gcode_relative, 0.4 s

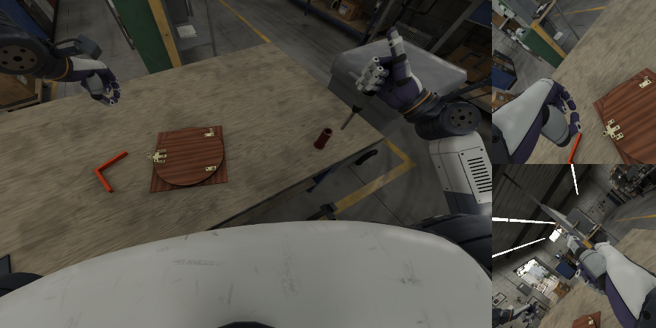R 454 -309 386, 21 97 10, 96 -23 17, 0, tips 67 94 80, 22 35 63, 5 32 58, -12 28 54, -27 35 66. L 540 299 292, 0 0 -100, -100 0 0, 0, tips 18 -37 107, 19 -57 108, 6 -43 74, -10 -41 66, -21 -39 60. Base. Camera 116 -9 603, 49 -6 -87, -13 -99 0

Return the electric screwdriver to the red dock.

T1 G91 G1 X39.3 Y-13.0 Z-11.8
